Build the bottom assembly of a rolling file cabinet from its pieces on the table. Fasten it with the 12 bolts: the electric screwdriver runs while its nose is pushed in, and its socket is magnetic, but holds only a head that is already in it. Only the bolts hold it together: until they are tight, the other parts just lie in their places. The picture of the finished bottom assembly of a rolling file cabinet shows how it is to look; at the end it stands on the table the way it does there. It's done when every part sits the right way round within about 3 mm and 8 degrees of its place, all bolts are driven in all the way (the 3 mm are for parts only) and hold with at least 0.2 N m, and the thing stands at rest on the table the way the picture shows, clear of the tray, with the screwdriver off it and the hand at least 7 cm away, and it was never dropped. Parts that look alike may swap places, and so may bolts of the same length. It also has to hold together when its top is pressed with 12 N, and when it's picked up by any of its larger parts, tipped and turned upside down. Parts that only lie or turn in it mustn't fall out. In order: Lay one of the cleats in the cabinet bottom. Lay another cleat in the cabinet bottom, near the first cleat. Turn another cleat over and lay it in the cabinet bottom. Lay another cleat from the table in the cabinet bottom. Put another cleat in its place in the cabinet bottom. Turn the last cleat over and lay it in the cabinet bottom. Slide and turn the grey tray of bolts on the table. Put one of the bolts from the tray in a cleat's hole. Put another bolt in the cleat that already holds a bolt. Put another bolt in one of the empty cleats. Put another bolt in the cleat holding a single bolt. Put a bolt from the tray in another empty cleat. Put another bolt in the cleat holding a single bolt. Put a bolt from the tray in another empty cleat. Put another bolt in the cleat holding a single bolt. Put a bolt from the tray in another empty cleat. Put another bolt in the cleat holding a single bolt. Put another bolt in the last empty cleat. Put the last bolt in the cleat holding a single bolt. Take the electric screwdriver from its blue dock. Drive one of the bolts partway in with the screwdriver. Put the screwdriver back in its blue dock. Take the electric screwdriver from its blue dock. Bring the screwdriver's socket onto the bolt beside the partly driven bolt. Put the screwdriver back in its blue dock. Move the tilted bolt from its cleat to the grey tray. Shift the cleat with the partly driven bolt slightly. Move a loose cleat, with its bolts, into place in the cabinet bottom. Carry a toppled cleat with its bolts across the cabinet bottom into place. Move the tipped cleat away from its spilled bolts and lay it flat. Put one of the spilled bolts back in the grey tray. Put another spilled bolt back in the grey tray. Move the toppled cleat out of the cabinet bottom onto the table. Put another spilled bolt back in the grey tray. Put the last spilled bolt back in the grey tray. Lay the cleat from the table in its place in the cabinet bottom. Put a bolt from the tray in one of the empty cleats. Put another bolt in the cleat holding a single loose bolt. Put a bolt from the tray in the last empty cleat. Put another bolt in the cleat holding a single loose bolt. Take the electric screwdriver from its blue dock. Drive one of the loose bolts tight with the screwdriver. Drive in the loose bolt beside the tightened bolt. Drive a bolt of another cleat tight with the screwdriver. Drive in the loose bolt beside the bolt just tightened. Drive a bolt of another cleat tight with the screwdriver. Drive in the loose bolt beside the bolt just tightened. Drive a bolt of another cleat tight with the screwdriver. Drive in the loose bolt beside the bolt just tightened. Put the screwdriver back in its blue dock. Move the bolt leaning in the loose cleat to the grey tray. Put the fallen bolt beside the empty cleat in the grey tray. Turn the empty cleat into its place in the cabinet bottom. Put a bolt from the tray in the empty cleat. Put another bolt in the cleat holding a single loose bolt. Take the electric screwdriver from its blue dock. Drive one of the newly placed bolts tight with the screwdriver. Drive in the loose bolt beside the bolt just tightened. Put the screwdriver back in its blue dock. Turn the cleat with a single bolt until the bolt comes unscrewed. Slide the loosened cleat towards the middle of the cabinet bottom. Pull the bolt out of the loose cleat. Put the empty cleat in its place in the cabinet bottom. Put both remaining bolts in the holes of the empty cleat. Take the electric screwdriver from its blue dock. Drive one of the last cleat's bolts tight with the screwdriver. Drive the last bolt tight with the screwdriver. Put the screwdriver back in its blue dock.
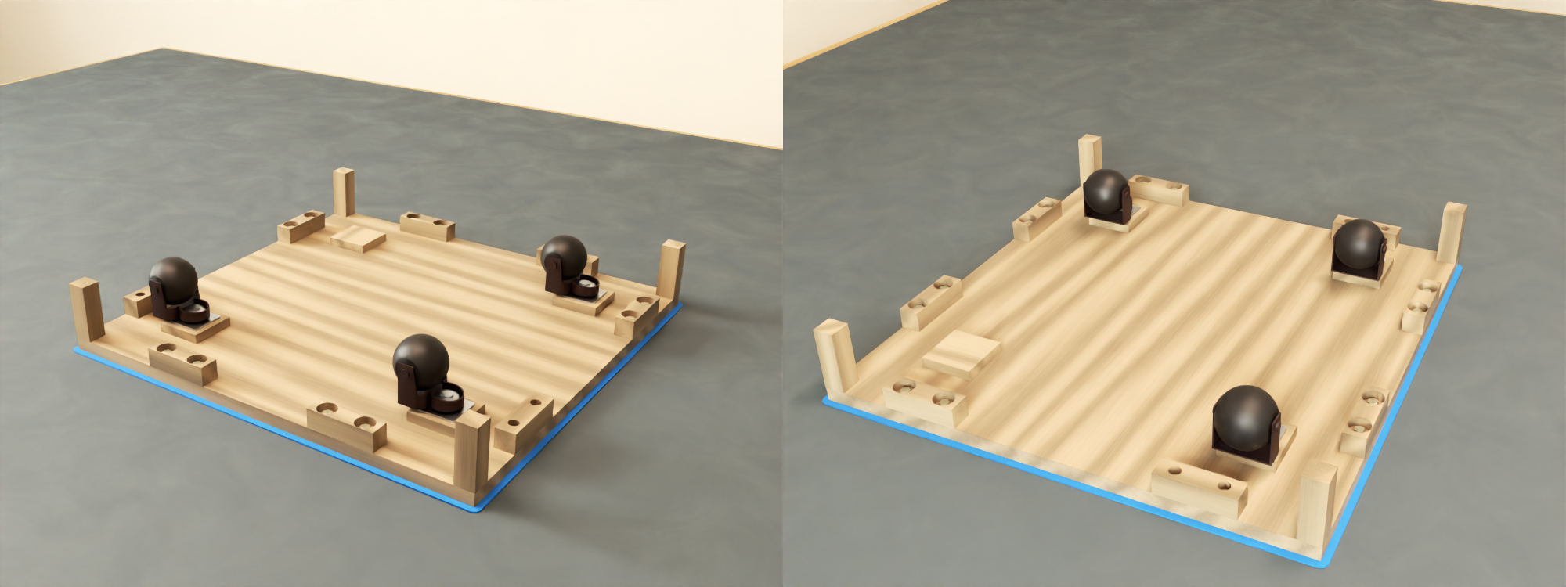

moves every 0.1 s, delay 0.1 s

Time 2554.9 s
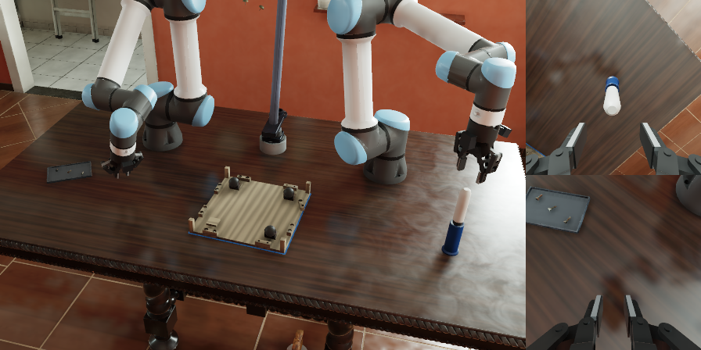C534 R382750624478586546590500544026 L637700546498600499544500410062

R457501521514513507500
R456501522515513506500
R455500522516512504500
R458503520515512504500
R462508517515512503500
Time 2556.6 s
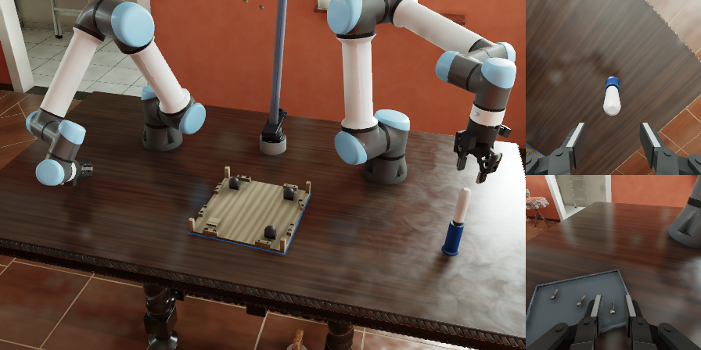C534 R345757642498550587600500502026 L637700546498600499544500410062

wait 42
R500500500500500500486
R500502501
R500505502500501500500
R499507504
R499508504500501500500
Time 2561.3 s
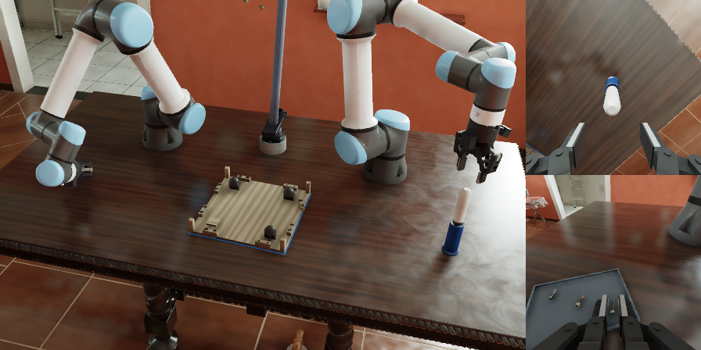C534 R345759643499550587600500501012 L637700546498600499544500410062

R500508502
R500507501
R500505500
hold
R500501499
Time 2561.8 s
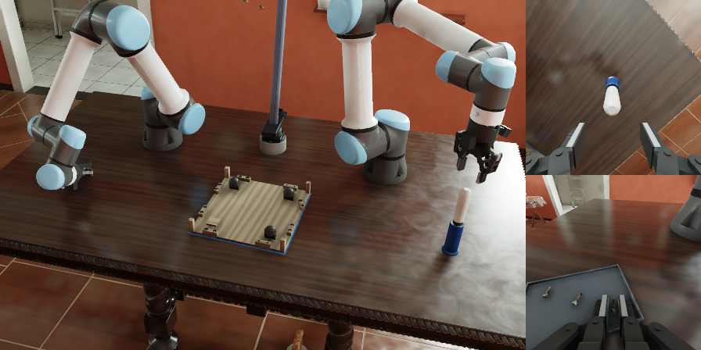C534 R345762644499550587600500501012 L637700546498600499544500410062

hold
R500500500
R500500500500500500488
hold
hold
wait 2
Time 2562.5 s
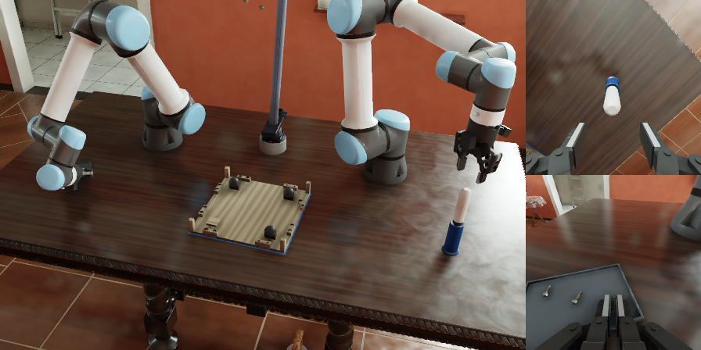C534 R345763643499550587600500501006 L637700546498600499544500410062

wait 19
R500498500
R500496500
R502493499499499500500
R506490498497498500500
R513487494494496500500
R520487490492493499500
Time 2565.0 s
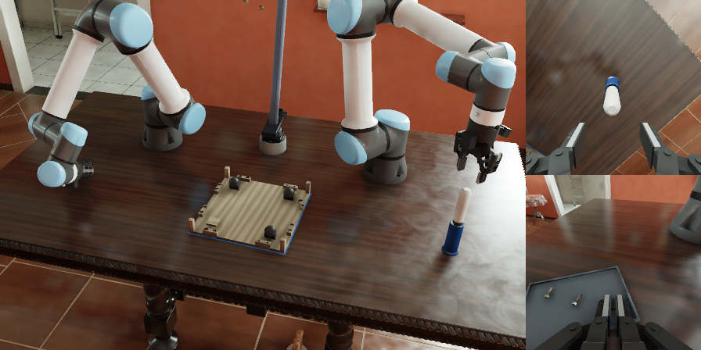C534 R347759643497553585600501503006 L637700546498600499544500410062

R527488487489490499500
R534489485487489498500
R537489483486488497500
R538490482485488496500
R537491482485488496500
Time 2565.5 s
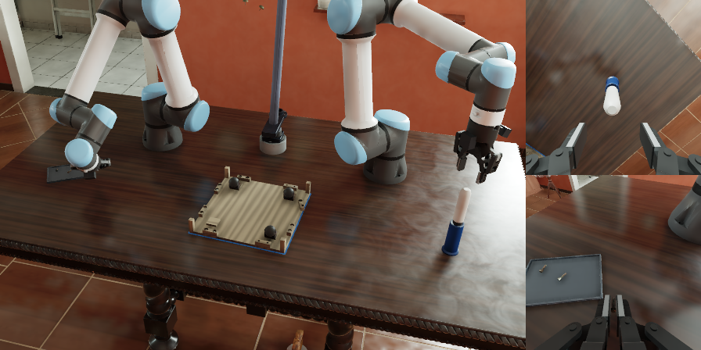C534 R363753634483570569597500523006 L637700546498600499544500410062

R536491482486488495500
R536491483486488494500
R536492483486488494500
R537494482486487493500
R538497481487487492500
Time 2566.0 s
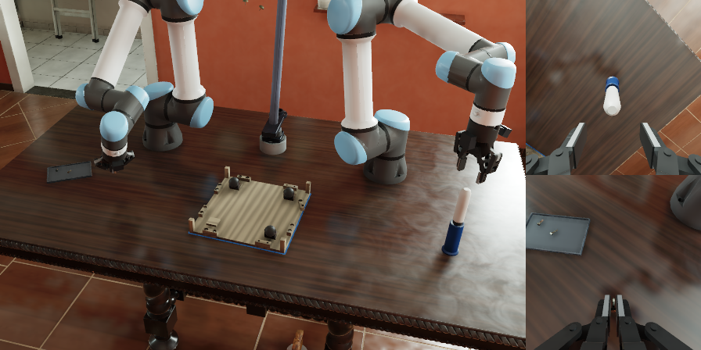C534 R383748625477587544589501545006 L637700546498600499544500410062

R538498481487488491500
R539498482487488491500
R539499483488488490500
R538500482489488490500
R539501482489488489500
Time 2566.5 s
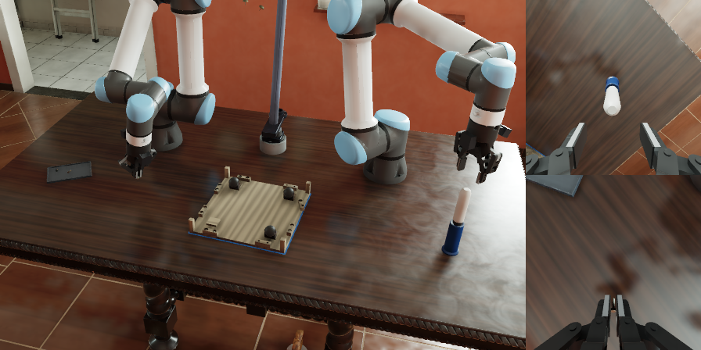C534 R404747615484597519576500565006 L637700546498600499544500410062

R539500482489487488500
R539501482489487488500
R539503482490488488500
R539505481491488487500
R539505481491488486500
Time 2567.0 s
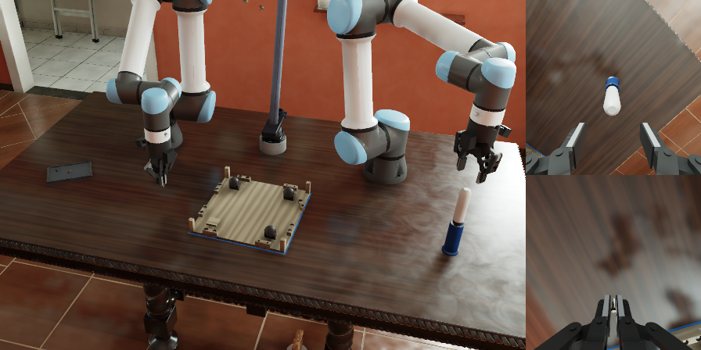C534 R426748605501600499559500581006 L637700546498600499544500410062

R539505481492488486500
R540505481493487486500
R537504482494488487500
R533504485494490487500
R525504489495492489500
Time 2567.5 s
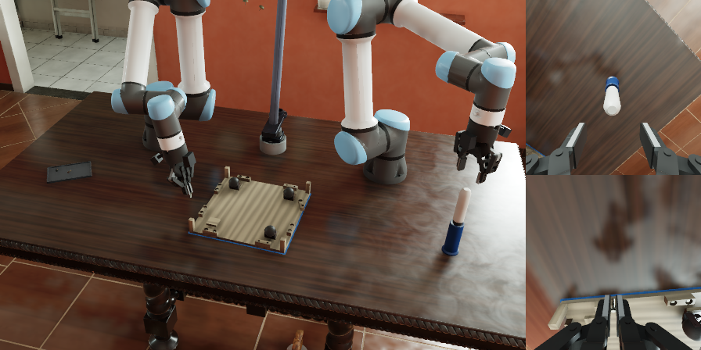C534 R446750595525596489539500592006 L637700546498600499544500410062

R517504493497494492500
R509502495
R503501497500499498500
hold
hold
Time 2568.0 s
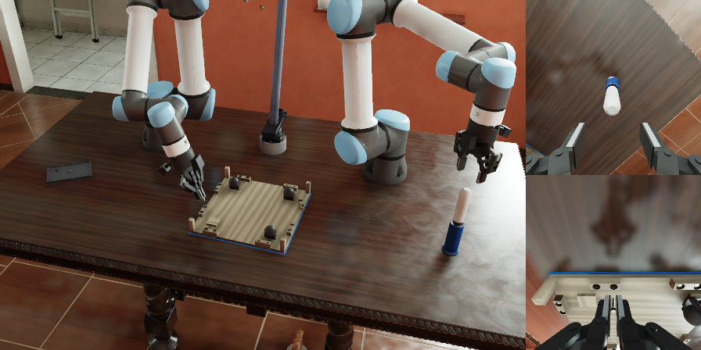C534 R453751592535593488532500595006 L637700546498600499544500410062

hold
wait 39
R500501500
R501504500
R501506500
R500506500
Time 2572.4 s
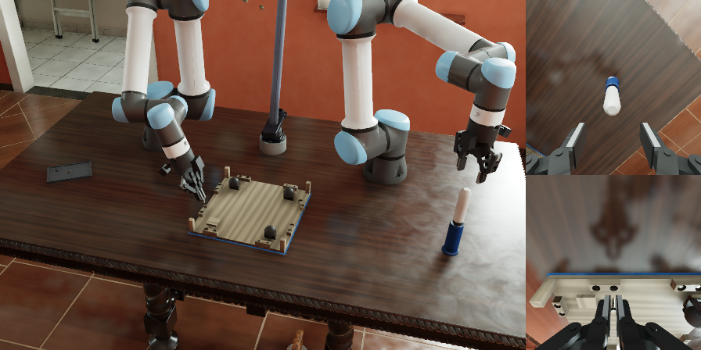C534 R453752592535593488532500595006 L637700546498600499544500410062

R500505500
R500505500
R500506500
R500507501
R500507501
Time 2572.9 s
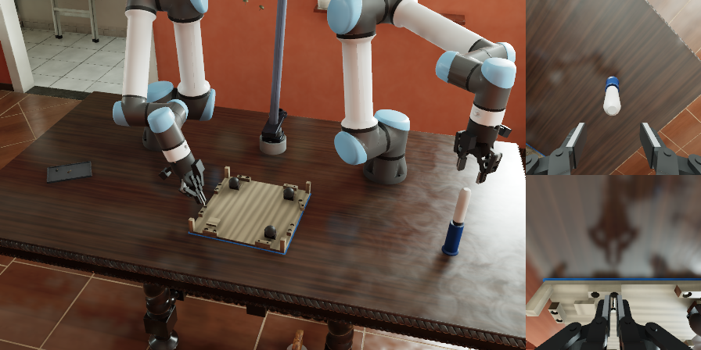C534 R453756592536593488532500595006 L637700546498600499544500410062

R500506500
R500505499
R500505500
R500504500
hold
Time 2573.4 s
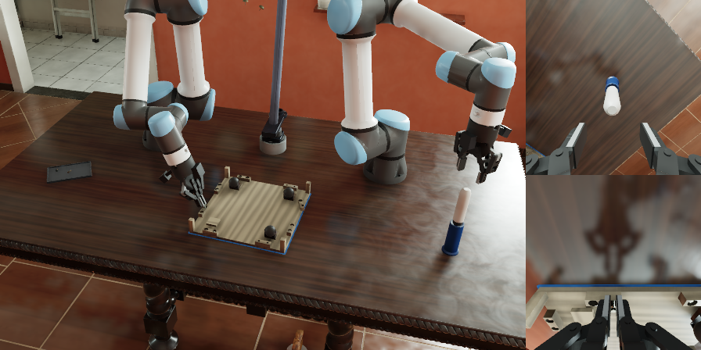C534 R453758592536593488532500595006 L637700546498600499544500410062

R500501500
hold
hold
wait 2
R500500500500500500514
R500500500500500500505
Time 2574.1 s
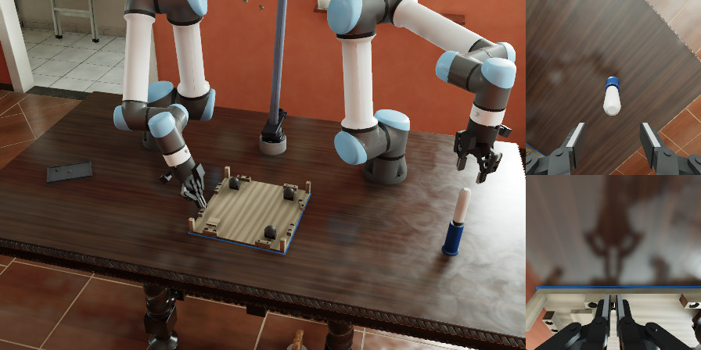C534 R453759592536593488532500595006 L637700546498600499544500410062

hold
hold
hold
hold
hold
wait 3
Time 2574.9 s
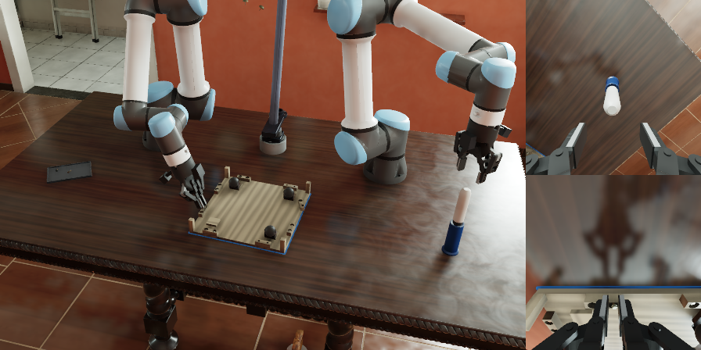C534 R453759592536593488532500595011 L637700546498600499544500410062

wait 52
R500499500
R500496500
R499492500500501501500
R495486499500502502500
R489482499502504504515
R480479500503507508500
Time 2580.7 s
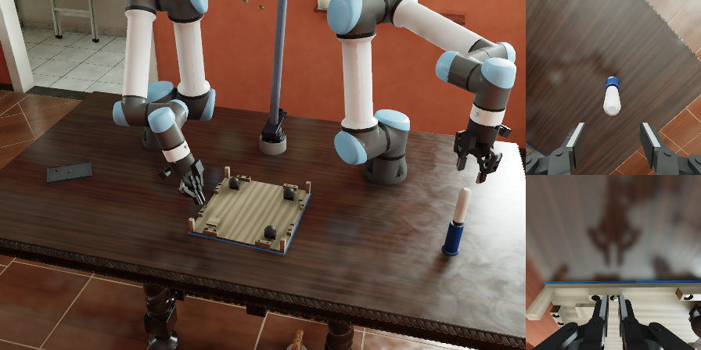C534 R451753592532594488535500594012 L637700546498600499544500410062

R470481500504509511500
R458488499506510512500
R449495500507511513500
R445499500508512513500
R444501500508512513500
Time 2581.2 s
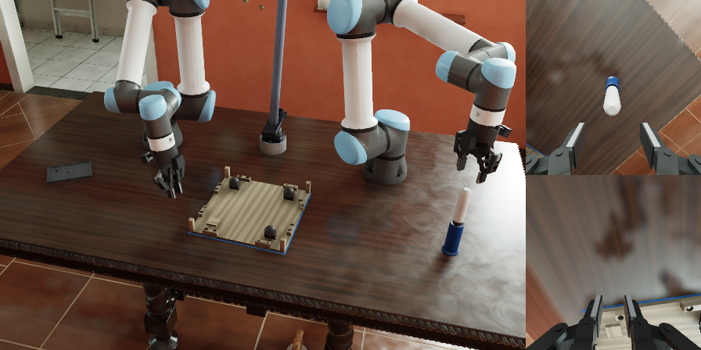C534 R428747592510599494552500585026 L637700546498600499544500410062

R443501499509512513500
R443500499509512513500
R444501500510512513500
R444502502511512512500
R446502503511512511500
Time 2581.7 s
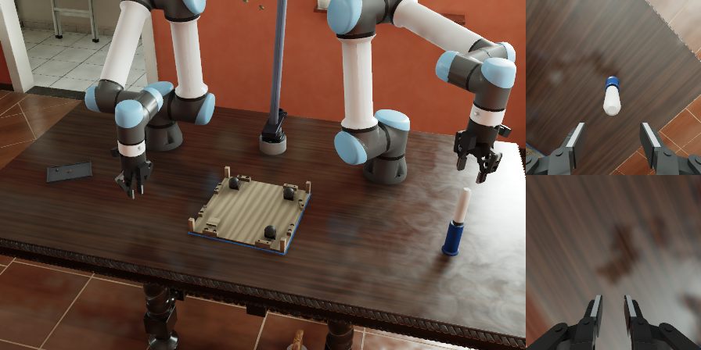C534 R397748593490599511570499571026 L637700546498600499544500410062

R446502505511512511500
R448501511511512511500
R450502519512512511500
R452503526513512510500
R455503530513512509500
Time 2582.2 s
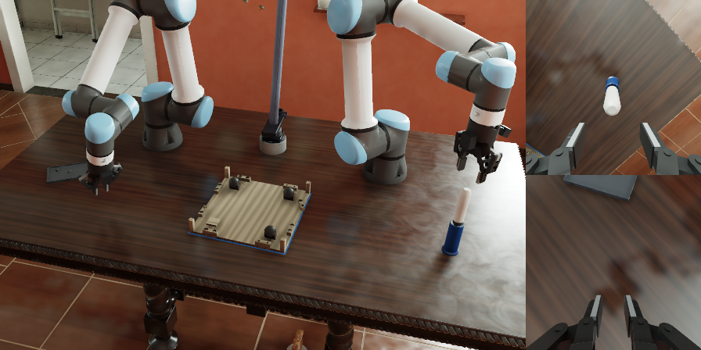C534 R370749601478591535584500554026 L637700546498600499544500410062

R456503532514512508500
R456502532514512507500
R456502532514512507500
R455501533514512506500
R456500534515512505500
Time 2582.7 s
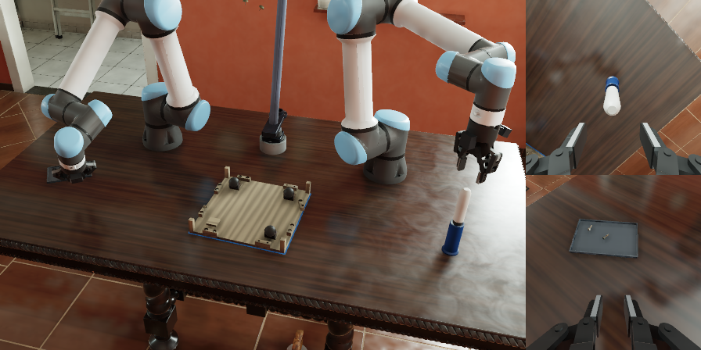C534 R346749618479577561594500533026 L637700546498600499544500410062

R456501534515512505500
R457506533515512504500
R461511530515511503500
R470515525514510503500
R479516518511508502500
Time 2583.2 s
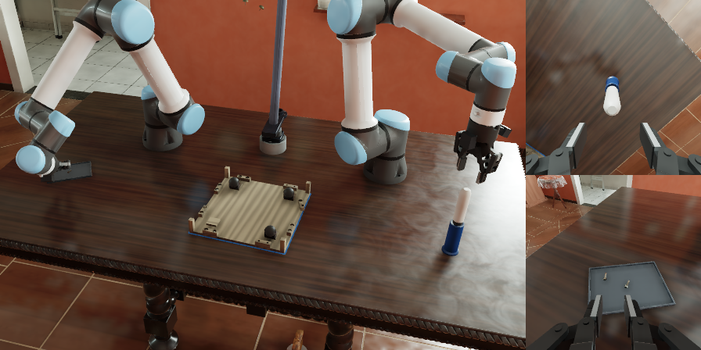C534 R326753635490557581599500512026 L637699546498600499544500410062

R487515511508506501500
R494511506505503501500
R498506502
R499502501501500500500
R500500500
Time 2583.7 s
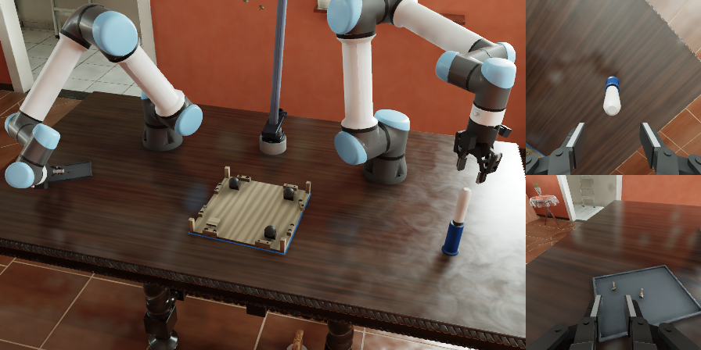C534 R322758638494550586600500506026 L637700546498600499544500410062

hold
hold
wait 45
R500500501500500500485
R499501503
R499502507
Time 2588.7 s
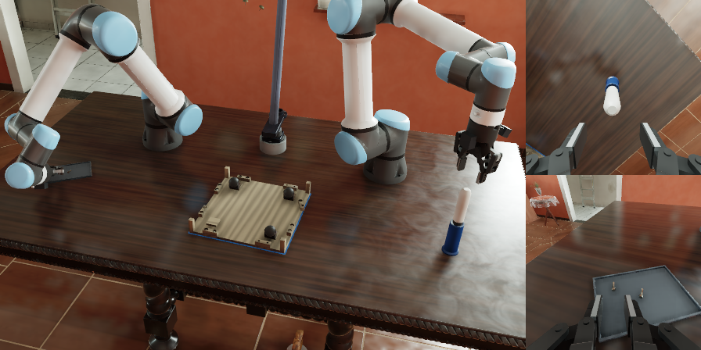C534 R322758638494550586600500506010 L637700546498600499544500410062

R499503513
R498504518
R498505519
R499506516
R500507510
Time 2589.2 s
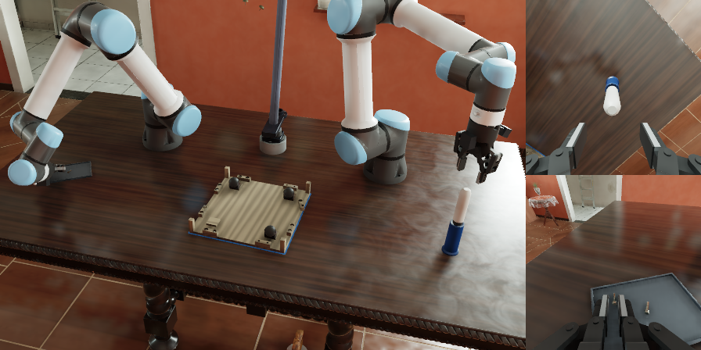C534 R321760646495550586600500506011 L637700546498600499544500410062

R500507506
R500505502
R500503500
hold
hold
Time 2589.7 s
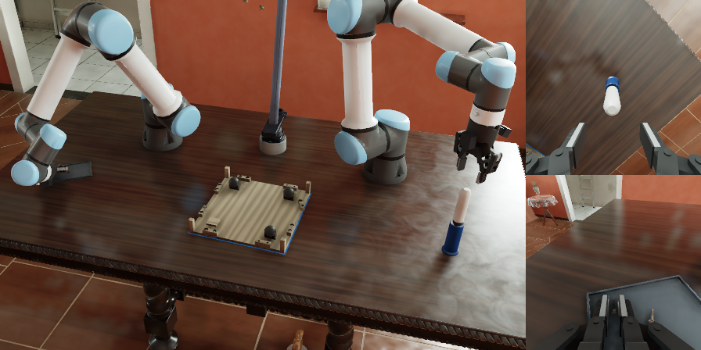C534 R321763649495550586600500506011 L637700546498600499544500410062

hold
R500500500500500500489
hold
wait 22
R500499500
R500496500
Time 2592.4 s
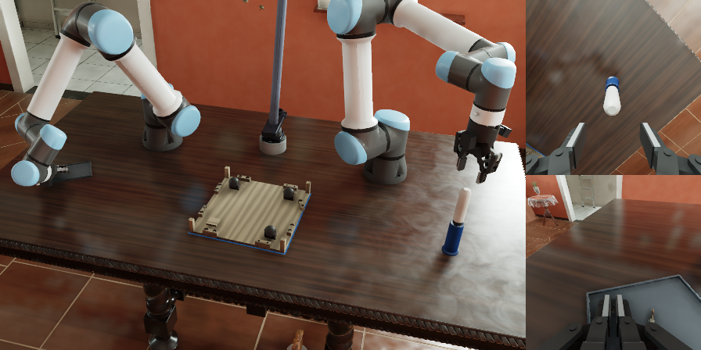C534 R321763649495550586600500506006 L637700546498600499544500410062

R504492498499499500500
R509489495497498500500
R517487492494495499500
R525487489492493499500
R533487484489491498500
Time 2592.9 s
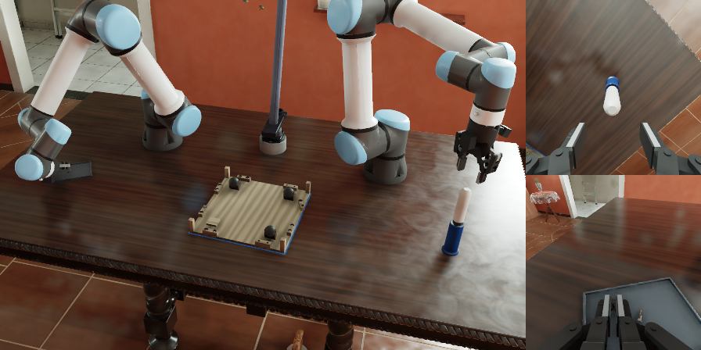C534 R327757646490555583599500511006 L637700546498600499544500410062

R540488480487490497500
R544489478486489497500
R546490478485488496500
R546491478485488495500
R545491478486488494500
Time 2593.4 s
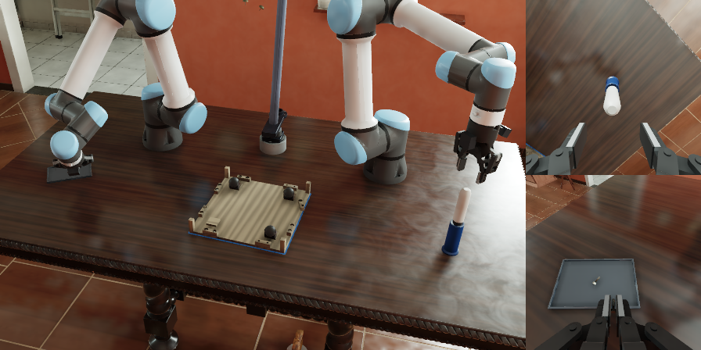C534 R349751635478574563595501532006 L637700546498600499544500410062

R545492479486488493500
R545494478486488492500
R546496478486488492500
R547497479487488492500
R547496478487488491500
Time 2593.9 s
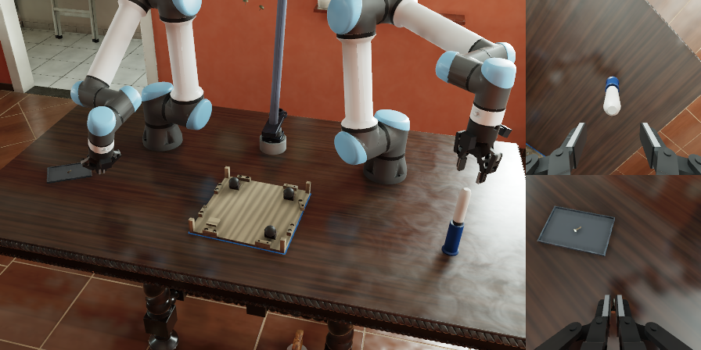C534 R374748623476590537585501553006 L637700546498600499544500410062

R546497476488488490500
R546498476488488489500
R547499477488488488500
R548500477489488488500
R548501477489488488500
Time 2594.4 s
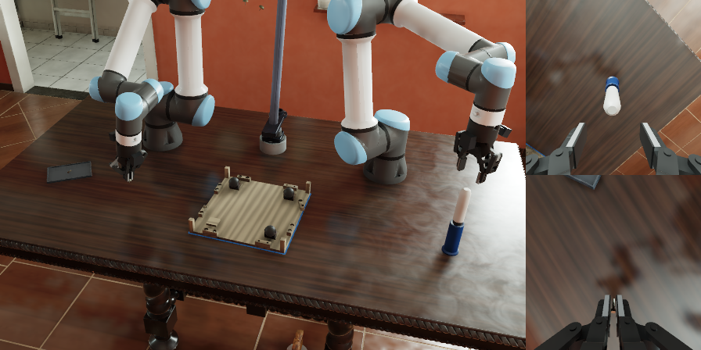C534 R399747610487598513570501571006 L637700546498600499544500410062

R547502477490488487500
R547503478491488487500
R547504478491488487500
R547505478491488486500
R547507479492489485500
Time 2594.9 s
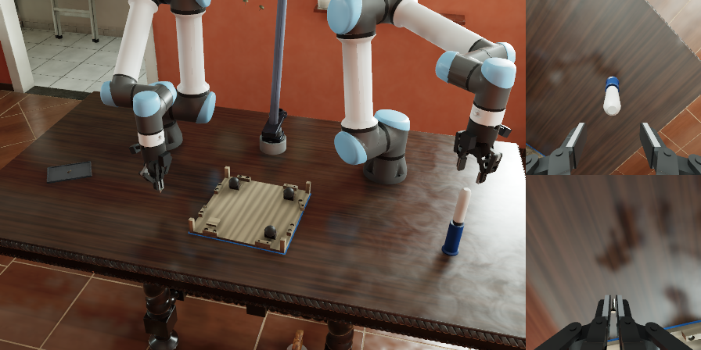C534 R425748598507600495552501585006 L637699546498600499544500410062

R548507478493489485500
R545506479494489486500
R538505483495490488500
R527503487496493491500
R518502491498496494500
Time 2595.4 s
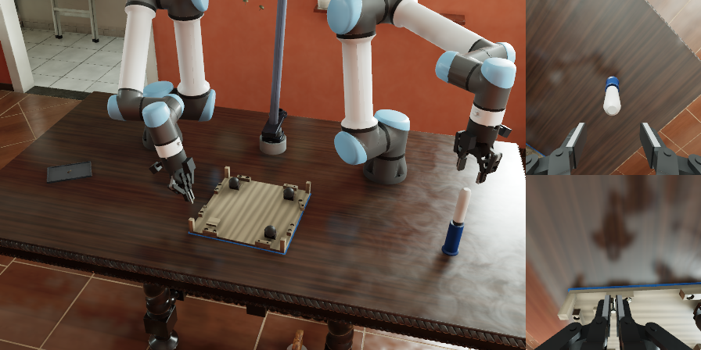C534 R448751588531594488535500594006 L637700546498600499544500410062

R509501495499498496500
hold
R500500499
hold
hold
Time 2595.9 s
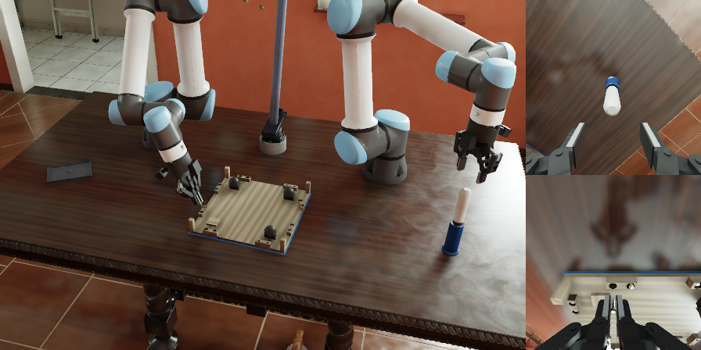C534 R451751586535593488532500595006 L637700546498600499544500410062

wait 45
R500501500
R500503500
R500505500
R499505500
R499505500
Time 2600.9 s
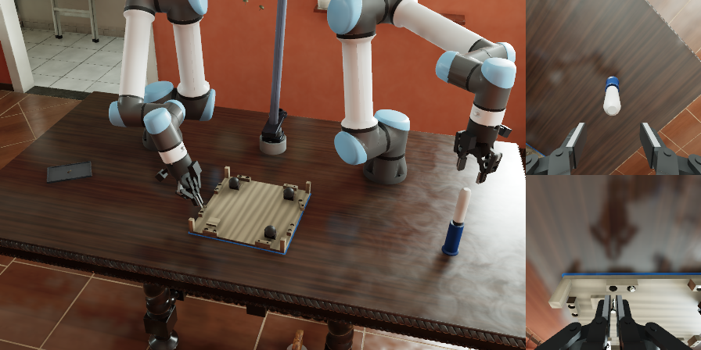C534 R451753586535593488532500595006 L637700546498600499544500410062

R500506500
R500506501
R500506501
R500505500
R499506500
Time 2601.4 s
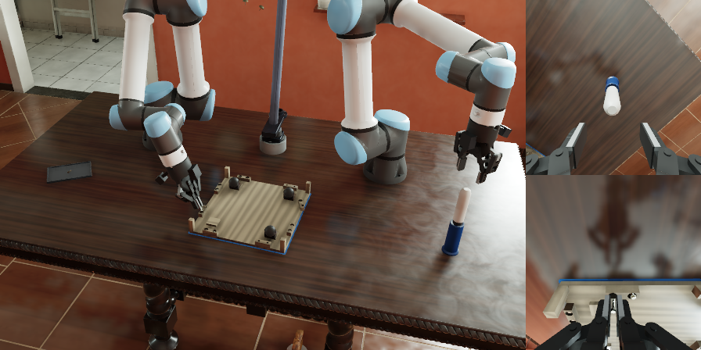C534 R451756586535593488532500595006 L637700546498600499544500410062

R499506500
R500506499
R500505499
R500503500
R500501501
